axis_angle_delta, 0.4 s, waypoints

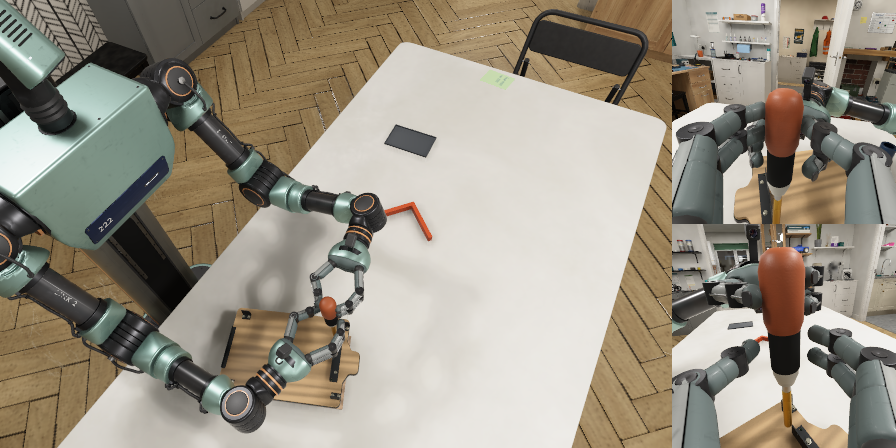R 603 17 218, 19 98 1, 98 -19 1, 44, tips 0 -31 145, 12 30 147, -12 30 147. L 604 30 265, 15 -99 -2, -99 -15 0, 27, tips 0 22 144, 12 -22 146, -12 -23 146. Base. Camera 833 -250 1088, -32 46 -83, 86 51 -5

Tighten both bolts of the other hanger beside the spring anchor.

right position: 0.9 1.9 0.0; rotation: 0.92 -0.31 0.24 2.1; gripper: 4.4; thumb: 0.0 0.0 0.0; index: 0.0 0.0 0.0; middle: 0.0 0.0 0.0
left position: 0.9 1.7 0.0; gripper: 1.2; thumb: 0.0 -3.1 -1.6; index: 0.0 2.5 -1.0; middle: 0.0 2.6 -1.0
base: 0.0 0.0 0.0
